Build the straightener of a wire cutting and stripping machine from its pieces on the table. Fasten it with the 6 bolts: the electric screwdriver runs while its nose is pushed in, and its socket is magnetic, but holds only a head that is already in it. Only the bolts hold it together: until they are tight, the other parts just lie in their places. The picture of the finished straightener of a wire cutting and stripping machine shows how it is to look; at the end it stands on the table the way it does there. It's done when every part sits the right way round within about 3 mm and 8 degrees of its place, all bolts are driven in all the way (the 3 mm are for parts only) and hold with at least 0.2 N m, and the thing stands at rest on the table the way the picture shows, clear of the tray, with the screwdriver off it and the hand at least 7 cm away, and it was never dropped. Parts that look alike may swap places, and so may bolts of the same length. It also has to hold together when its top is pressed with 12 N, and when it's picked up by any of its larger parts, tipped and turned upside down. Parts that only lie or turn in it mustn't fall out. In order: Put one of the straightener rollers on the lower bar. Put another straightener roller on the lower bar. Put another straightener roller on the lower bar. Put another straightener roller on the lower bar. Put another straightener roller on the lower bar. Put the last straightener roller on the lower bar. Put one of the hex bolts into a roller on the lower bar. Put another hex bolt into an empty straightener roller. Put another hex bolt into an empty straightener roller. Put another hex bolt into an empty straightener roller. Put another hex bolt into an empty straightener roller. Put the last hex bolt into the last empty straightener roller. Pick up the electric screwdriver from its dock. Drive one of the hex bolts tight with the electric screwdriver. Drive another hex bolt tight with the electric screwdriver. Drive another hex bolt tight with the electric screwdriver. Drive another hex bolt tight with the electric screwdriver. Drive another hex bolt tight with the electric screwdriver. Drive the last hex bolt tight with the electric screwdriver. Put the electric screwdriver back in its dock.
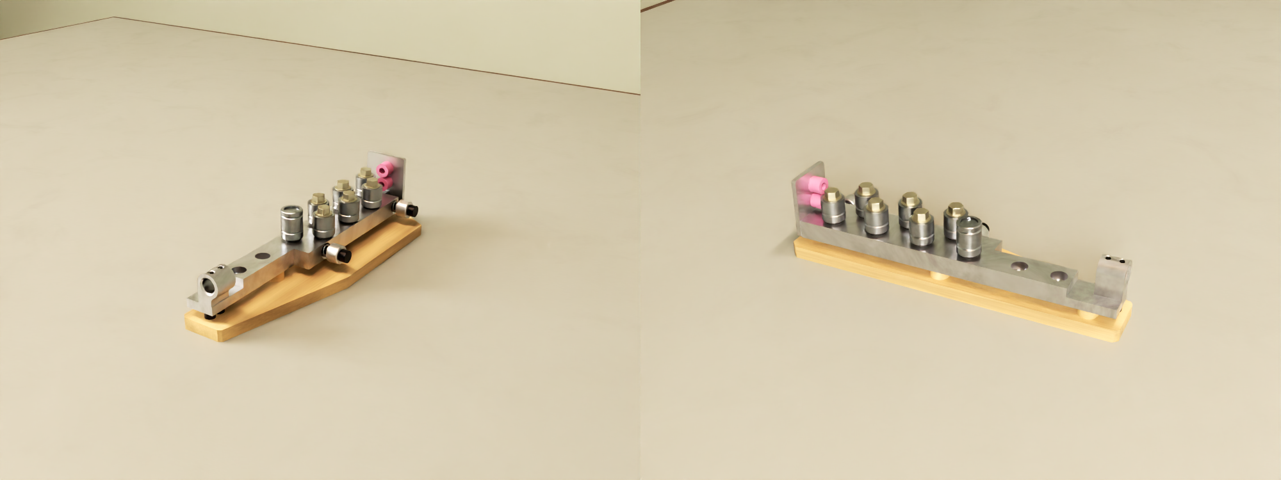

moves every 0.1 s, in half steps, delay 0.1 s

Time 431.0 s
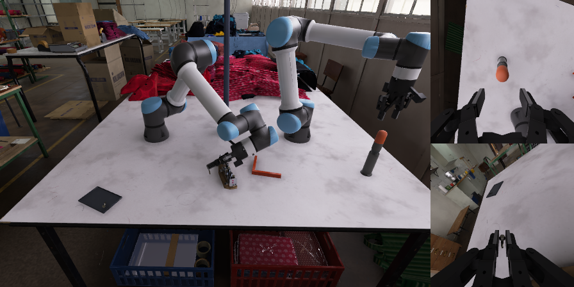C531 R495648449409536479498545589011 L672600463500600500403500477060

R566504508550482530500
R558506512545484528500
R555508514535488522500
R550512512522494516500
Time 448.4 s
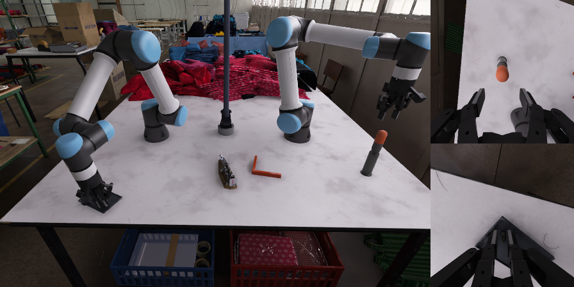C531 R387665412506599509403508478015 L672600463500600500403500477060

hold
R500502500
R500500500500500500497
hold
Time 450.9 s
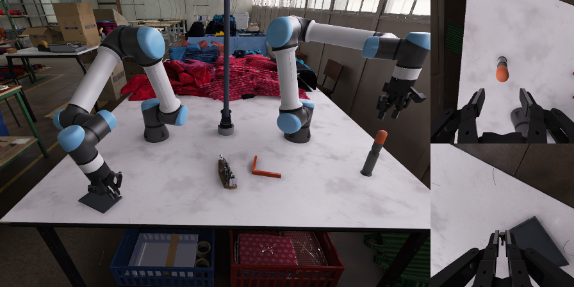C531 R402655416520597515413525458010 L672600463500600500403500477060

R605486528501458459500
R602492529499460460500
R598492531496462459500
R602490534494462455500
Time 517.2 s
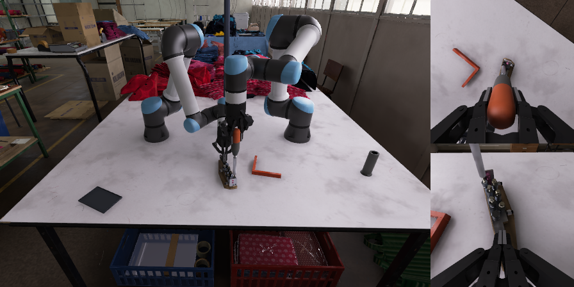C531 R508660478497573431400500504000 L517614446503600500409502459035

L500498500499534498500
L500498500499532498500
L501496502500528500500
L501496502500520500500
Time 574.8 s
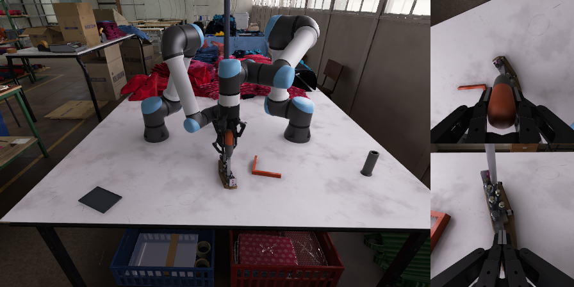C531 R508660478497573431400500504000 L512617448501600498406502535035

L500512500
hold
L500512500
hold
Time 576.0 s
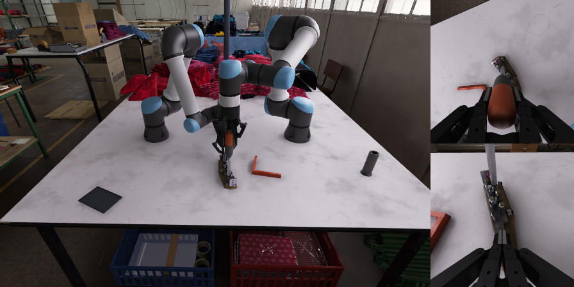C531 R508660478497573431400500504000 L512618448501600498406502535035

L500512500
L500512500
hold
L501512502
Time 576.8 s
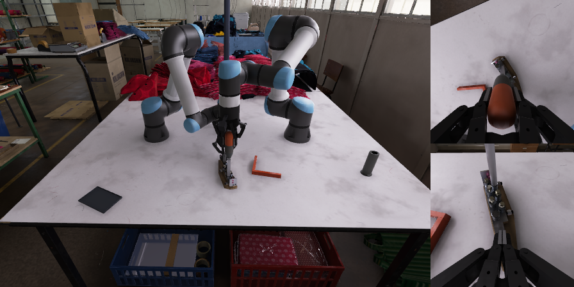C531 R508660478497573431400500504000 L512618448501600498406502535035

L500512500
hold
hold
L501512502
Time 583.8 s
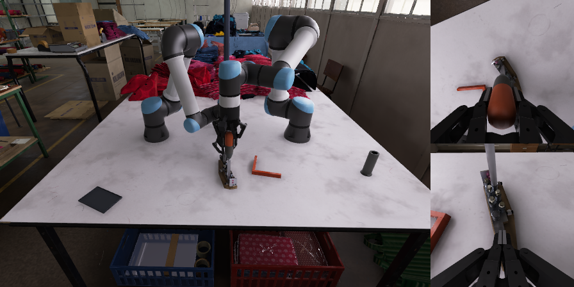C531 R508660478497573431400500504000 L512619448501600498406502535035

hold
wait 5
L500510500
L500500500
L500488500
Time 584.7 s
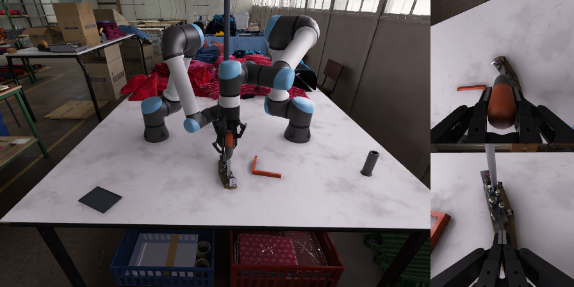C531 R508660478497573431400500504000 L511619448501600498406502535035

L500480500500498500500
L500474500500494500500
L501476502500482500500
L502488504500470500500
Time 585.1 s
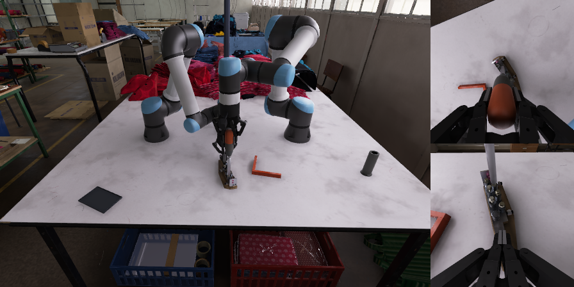C531 R508660478497573431400500504000 L511615448501600498406502533035

L503496505500466500500
L504496507500464500500
L503498510500466500500
L503498510500466500500
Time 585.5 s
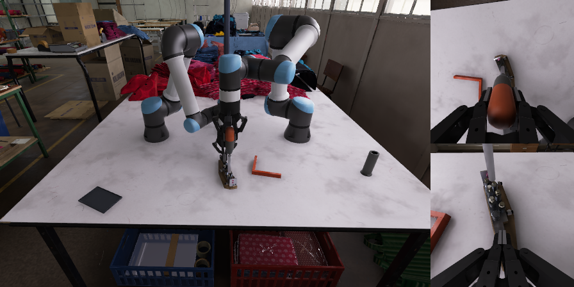C531 R508660478497573431400500504000 L512614449502600498400502509035

L503500510500466500500
L503500510500466500500
L504498507500470500500
L503498505500474500500
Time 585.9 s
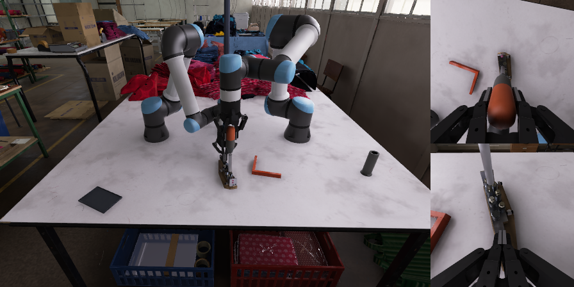C531 R508660478497573431400500504000 L513614452502600499402502481035

L502498504500482500500
L501498502500490500500
hold
hold
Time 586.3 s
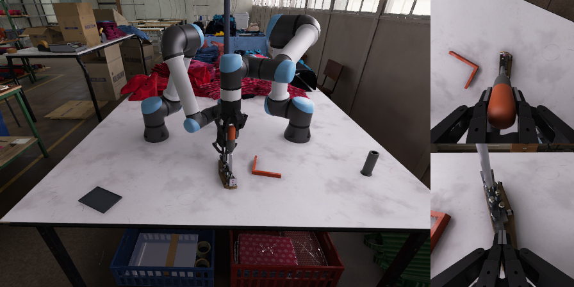C531 R508660478497573431400500504000 L513614452502600499405502469035

hold
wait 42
L500498500500498500500
L500500500500492500500
L501502502500488500500
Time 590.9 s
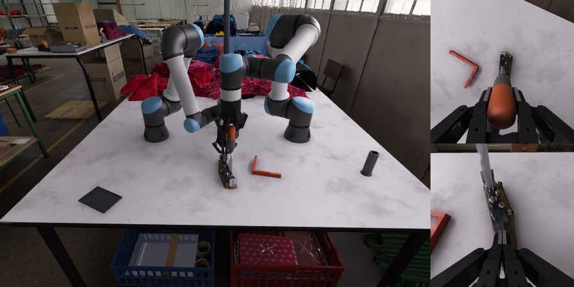C531 R508660478497573431400500504000 L513614452502600499406502467035

L501504502500490500500
L500502500
hold
L500500500
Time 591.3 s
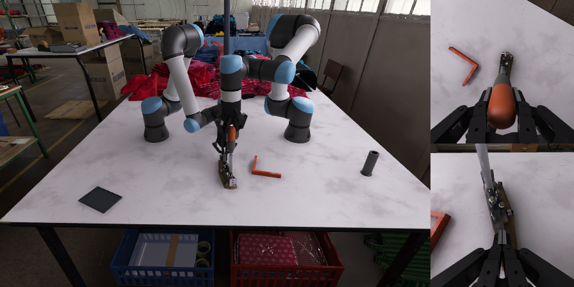C531 R508660478497573431400500504000 L513615452502600499407502463035

hold
L500500500
L500500500
hold
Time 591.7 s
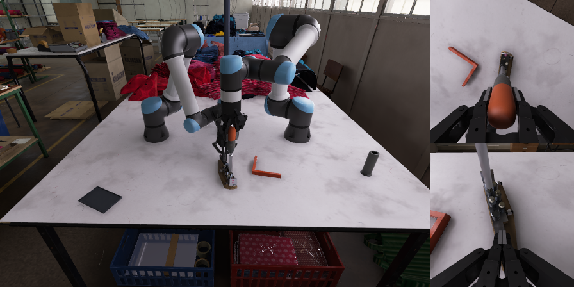C531 R508660478497573431400500504000 L513615452502600499407502463035

L500502500
hold
L500498500
hold
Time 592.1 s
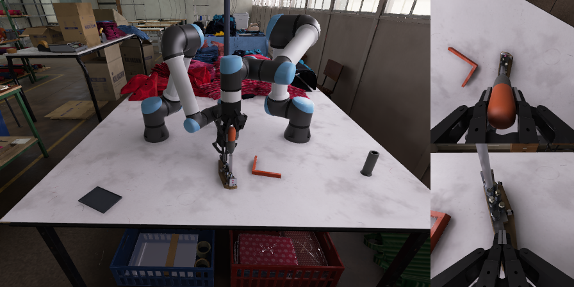C531 R508660478497573431400500504000 L513615452502600499407502463035

L500498500
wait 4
L500500500
hold
L500502500
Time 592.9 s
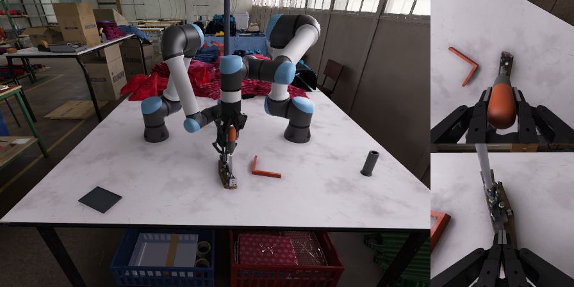C531 R508660478497573431400500504000 L513615452502600499407502463035

hold
hold
hold
hold
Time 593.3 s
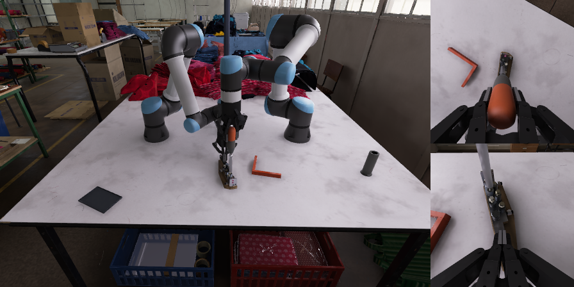C531 R508660478497573431400500504000 L513615452502600498407501463035

hold
hold
L501500502
L500494500
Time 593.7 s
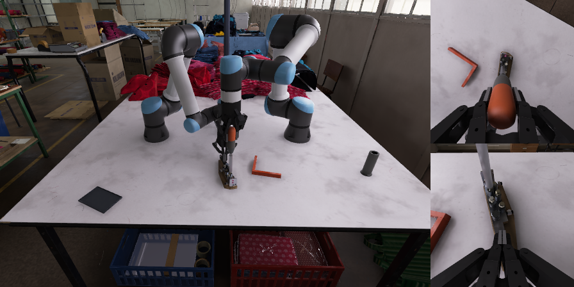C531 R508660478497573431400500504000 L513615452502600498407501463035

L500490500500500500500
L500488500
L501492502
L501496502500502500500
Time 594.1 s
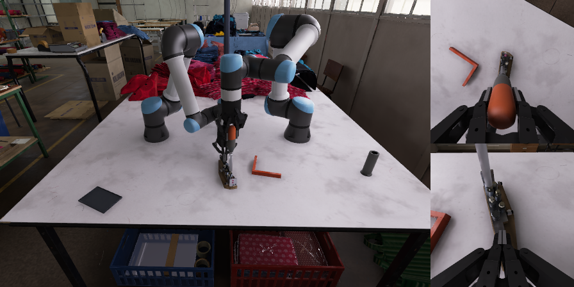C531 R508660478497573431400500504000 L513614452502600499407501463035

hold
hold
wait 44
L499498498500496500500
L498500496500490500500
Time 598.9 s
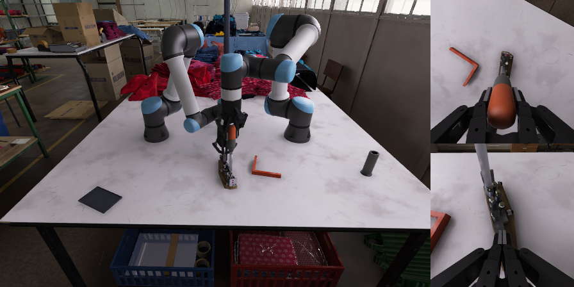C531 R508660478497573431400500504000 L514614453502600499407501463035

L498502496500488500500
L499502498500488500500
L499500498500488500500
L498500496500490500500
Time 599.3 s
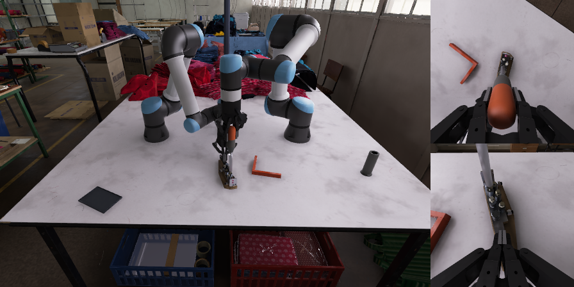C531 R508660478497573431400500504000 L513614452502600499411502455035

L498500496500492500500
L499502498
hold
L501500502
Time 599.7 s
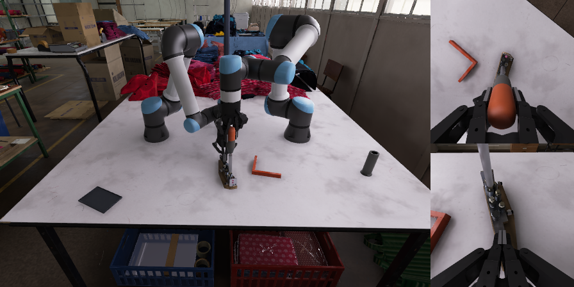C531 R508660478497573431400500504000 L513615451502600499413502451035

L501500502
L500500500
hold
L500500500
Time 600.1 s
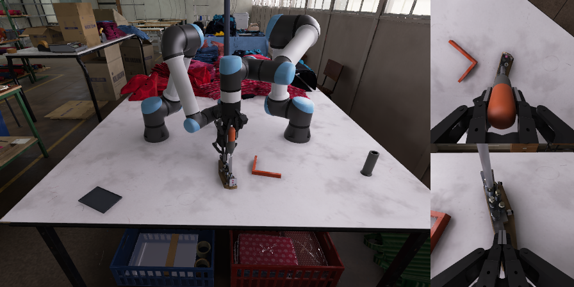C531 R508660478497573431400500504000 L513615452502600499413502451035

hold
L500500500
L500500500
hold
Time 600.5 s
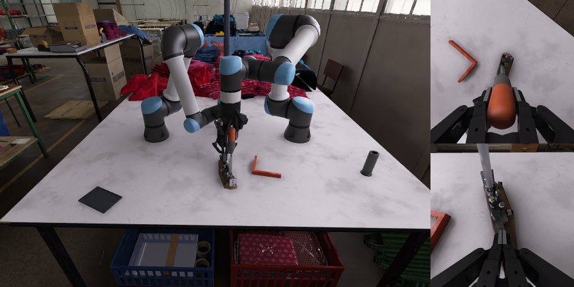C531 R508660478497573431400500504000 L513616452502600499413502451035

L500498500
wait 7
L500500500
hold
hold
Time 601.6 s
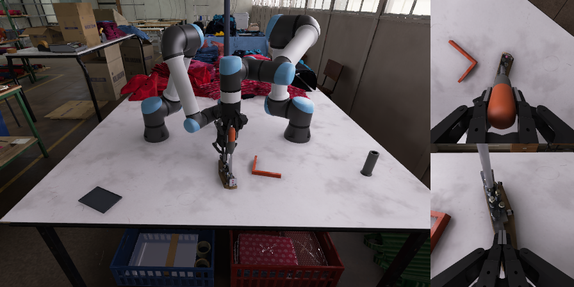C531 R508660478497573431400500504000 L513616452502600499413502451035

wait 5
L500498500500504500500
L498494501500510500500
L500492500500516500500
L500490500500518500500
L502492499500516500500
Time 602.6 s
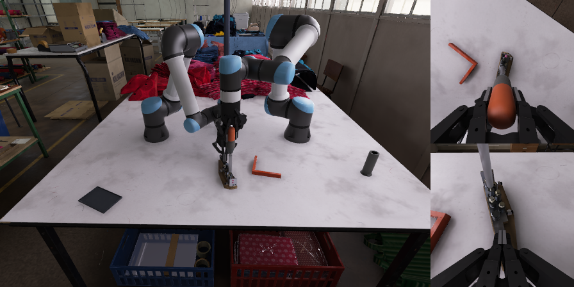C531 R508660478497573431400500504000 L513615452502600499410502457035

L500494500500512500500
hold
hold
hold
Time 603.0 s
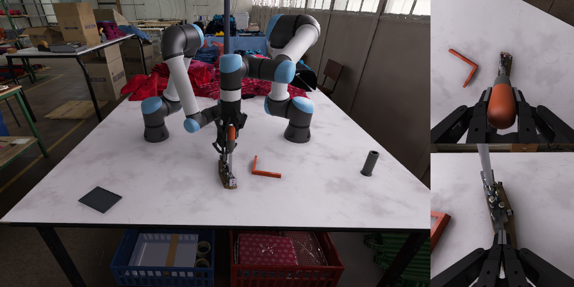C531 R508660478497573431400500504000 L513614452502600499406502465035

hold
hold
hold
hold
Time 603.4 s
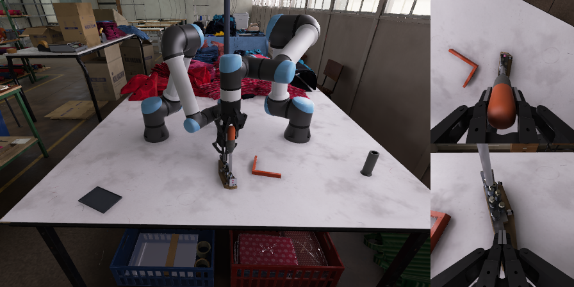C531 R508660478497573431400500504000 L513614452502600499406502465035

hold
hold
hold
hold
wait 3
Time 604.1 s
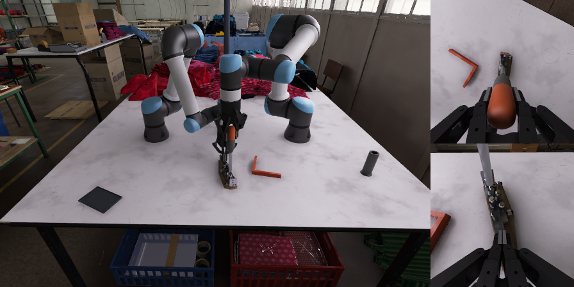C531 R508660478497573431400500504000 L513614452502600499406502465035

hold
hold
hold
hold
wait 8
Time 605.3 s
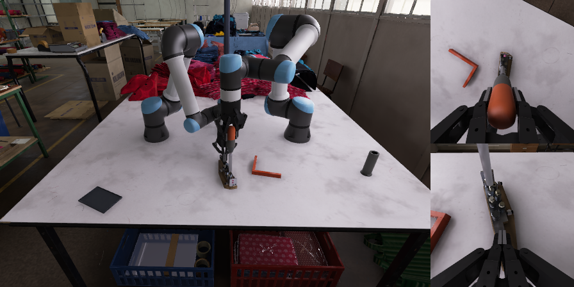C531 R508660478497573431400500504000 L513614452502600499406502465035

hold
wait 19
L500496500
L500490500
L502484499
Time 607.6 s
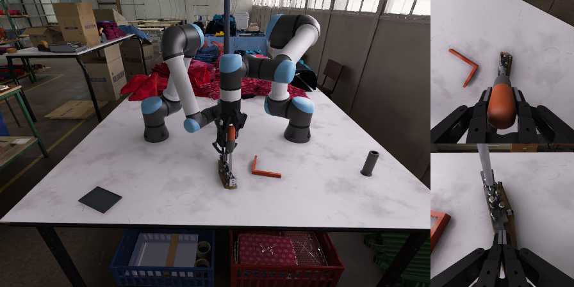C531 R508660478497573431400500504000 L513614452502600499406502465035

L504478495
L508478494
L510484490
L510492490
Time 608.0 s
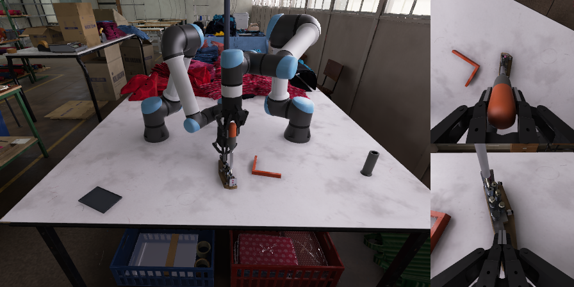C531 R508660478497573431400500504000 L515609450502600499406501465035

L506496494
hold
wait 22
L498500501
L495502503
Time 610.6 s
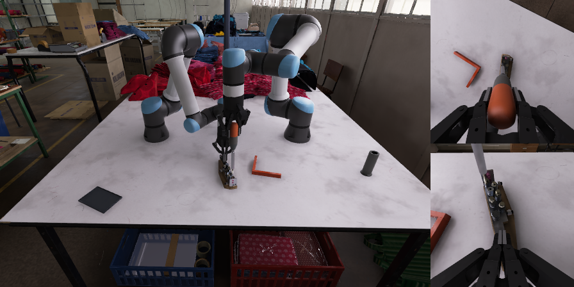C531 R508660478497573431400500504000 L515609450502600499406502465035

L494504506
L494506506
L492506506
L493504504
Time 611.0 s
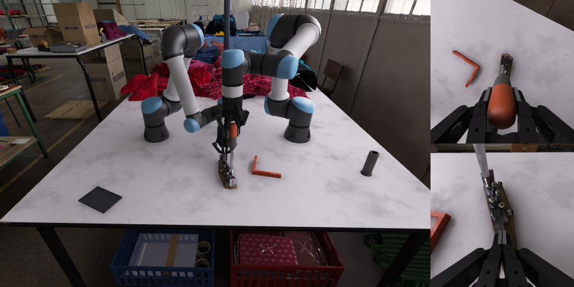C531 R508660478497573431400500504000 L514610450502600499406502465035

L496502502
L500502500
L500502500
hold
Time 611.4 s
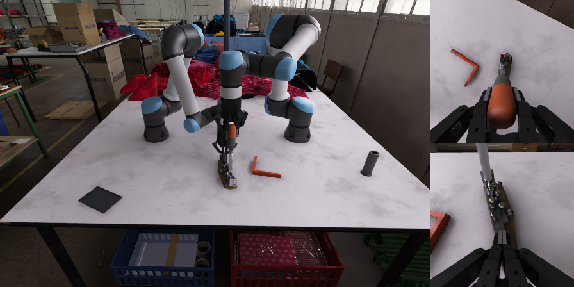C531 R508660478497573431400500504000 L513611451502600499406502465035

L500500500
L500502500
L500502500
L500502500
